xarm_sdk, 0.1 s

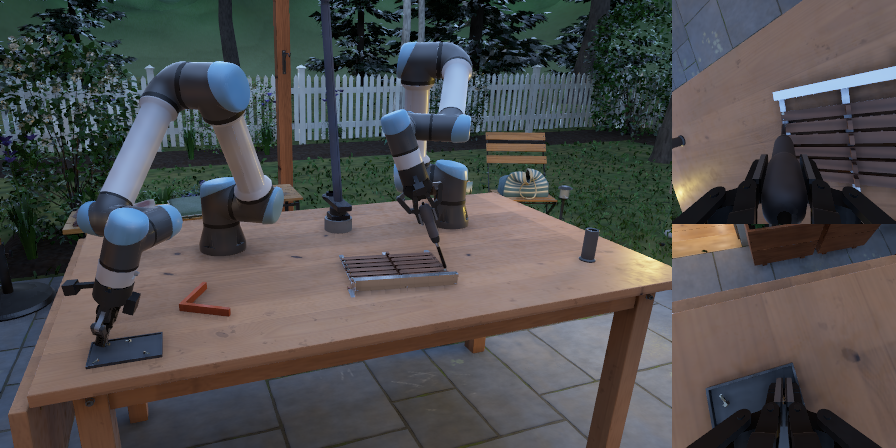R 579 -736 31, -18 -30 -94, -95 29 9, 2. L 443 110 181, 15 33 -93, -31 -88 -36, 34. Camera 1639 -570 612, -90 31 -32, 32 95 1
right.set_servo_cartesian([578.5, -735.8, 31.0, 174.6, -19.6, -104.9])
right.set_gripper_position(21)
left.set_servo_cartesian([443.0, 109.9, 181.3, -158.7, -1.8, -20.1])
left.set_gripper_position(340)

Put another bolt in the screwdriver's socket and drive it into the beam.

right.set_servo_cartesian([577.5, -735.3, 28.0, 174.4, -19.5, -104.9])
right.set_gripper_position(0)
left.set_servo_cartesian([442.9, 109.7, 182.1, -158.6, -1.8, -20.1])
left.set_gripper_position(243)
